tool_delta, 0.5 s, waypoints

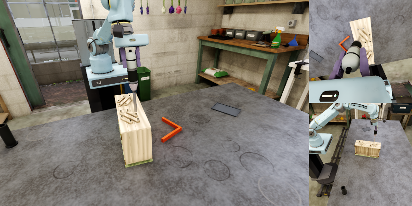R -94 143 530, 8 97 -25, -96 0 -29, 33. Base. Camera 521, -1 48 88, 100 2 0

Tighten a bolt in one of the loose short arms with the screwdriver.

R497500508500500499488 B500499500
